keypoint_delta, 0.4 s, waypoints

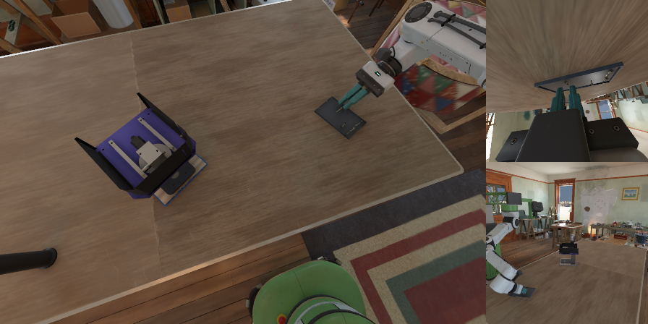R 341 474 397, -63 68 -37, 51 0 -86, 12. Base. Head -20 68. Camera 506, 0 93 37, 100 0 0

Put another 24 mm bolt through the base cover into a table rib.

R500509501 B500500500 E499500
